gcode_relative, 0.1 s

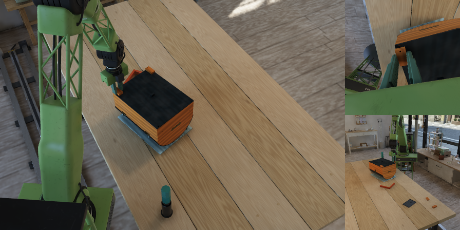R 615 -81 206, 0 0 -100, 75 -66 0, 21. Base. Camera -452 -411 1368, 63 5 -77, 7 -100 -1

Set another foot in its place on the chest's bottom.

G91 G1 X0.9 Y1.1 Z-1.5 A0.0 B0.0 C0.0 S0.4
